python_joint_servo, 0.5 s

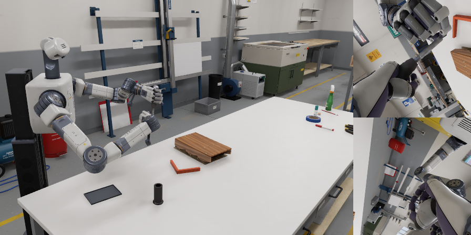R joints 47 37 -41 94 122 -62 -142, 563 -36 235, 57 79 -24, -81 59 0, 0, tips 18 41 106, 19 54 107, 7 44 66, -10 42 58, -21 41 53. L joints 69 25 -61 113 20 -62 -33, 634 -8 348, 97 13 -22, -12 99 7, 0, tips 35 -64 103, 20 -39 66, 5 -37 66, -9 -31 64, -22 -30 63. Torso joints 644. Base. Camera 433 -1636 815, 15 93 -33, 99 -15 3
right.servo_j([0.814, 0.640, -0.709, 1.649, 2.123, -1.085, -2.486])
right.gripper.move(0.000)
right.move_thumb(0.018, 0.041, 0.106)
right.move_index(0.019, 0.054, 0.107)
right.move_middle(0.007, 0.044, 0.066)
right.move_ring(-0.010, 0.042, 0.058)
right.move_little(-0.021, 0.041, 0.053)
left.servo_j([1.200, 0.432, -1.058, 1.969, 0.349, -1.083, -0.582])
left.gripper.move(0.000)
left.move_thumb(0.035, -0.064, 0.103)
left.move_index(0.020, -0.039, 0.066)
left.move_middle(0.005, -0.037, 0.066)
left.move_ring(-0.009, -0.031, 0.064)
left.move_little(-0.022, -0.030, 0.063)
torso.move(0.644)
base.move(0.000, 0.000, 0.000)

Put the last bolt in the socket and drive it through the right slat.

right.servo_j([0.816, 0.641, -0.709, 1.650, 2.123, -1.086, -2.485])
right.move_thumb(0.018, 0.043, 0.105)
right.move_index(0.019, 0.052, 0.106)
right.move_middle(0.007, 0.044, 0.065)
right.move_ring(-0.010, 0.043, 0.058)
left.servo_j([1.250, 0.260, -1.104, 1.928, 0.140, -1.570, -0.421])
left.move_thumb(0.034, -0.066, 0.102)
left.move_index(0.021, -0.045, 0.058)
left.move_middle(0.005, -0.045, 0.060)
left.move_ring(-0.011, -0.042, 0.056)
left.move_little(-0.022, -0.041, 0.048)
